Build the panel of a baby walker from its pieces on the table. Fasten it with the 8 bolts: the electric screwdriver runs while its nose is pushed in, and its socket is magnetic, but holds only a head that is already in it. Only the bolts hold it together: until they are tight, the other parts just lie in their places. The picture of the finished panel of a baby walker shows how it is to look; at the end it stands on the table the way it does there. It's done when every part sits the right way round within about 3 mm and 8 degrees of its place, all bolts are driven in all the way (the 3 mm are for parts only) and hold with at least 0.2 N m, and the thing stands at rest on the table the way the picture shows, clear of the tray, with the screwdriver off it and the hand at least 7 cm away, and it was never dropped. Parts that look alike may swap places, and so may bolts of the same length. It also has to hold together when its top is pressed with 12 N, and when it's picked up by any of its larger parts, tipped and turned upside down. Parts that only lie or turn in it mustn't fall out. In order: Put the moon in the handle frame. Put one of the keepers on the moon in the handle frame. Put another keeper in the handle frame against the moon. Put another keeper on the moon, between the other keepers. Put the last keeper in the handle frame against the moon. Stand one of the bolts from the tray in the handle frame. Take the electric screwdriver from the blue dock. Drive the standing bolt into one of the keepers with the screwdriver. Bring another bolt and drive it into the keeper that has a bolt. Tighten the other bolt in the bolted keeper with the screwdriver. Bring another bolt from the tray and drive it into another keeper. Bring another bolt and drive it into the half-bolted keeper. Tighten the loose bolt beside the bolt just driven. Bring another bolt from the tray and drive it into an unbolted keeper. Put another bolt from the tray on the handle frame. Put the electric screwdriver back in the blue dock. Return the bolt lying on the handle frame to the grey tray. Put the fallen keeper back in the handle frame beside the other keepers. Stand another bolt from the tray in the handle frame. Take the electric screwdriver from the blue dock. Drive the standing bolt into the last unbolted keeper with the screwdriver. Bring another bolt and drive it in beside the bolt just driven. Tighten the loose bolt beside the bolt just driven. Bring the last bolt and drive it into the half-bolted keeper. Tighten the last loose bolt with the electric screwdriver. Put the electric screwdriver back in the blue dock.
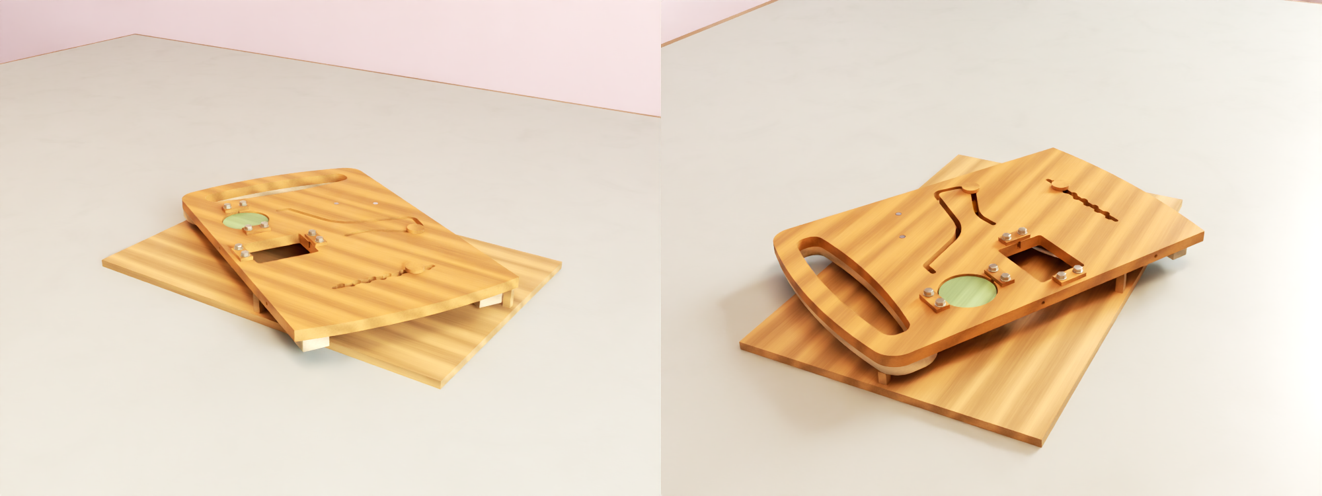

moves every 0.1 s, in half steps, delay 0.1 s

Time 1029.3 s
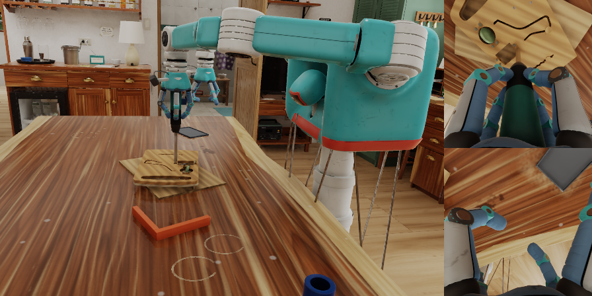C517 R481556586500600500585500553040t500473611i597500608m500527611r408500612e530502639 L463553507499600500401499485024t500519622i517500622m500481623r479500623e505494447

Lt499473482i465502472m495538470r540501469e501494502
Lt499473482i465502472m495538470r540501469
L502500499500498500500t499473483i465502473m495538471r540501470
L502496499500494500500t499473482i465502472m495538470r540501469
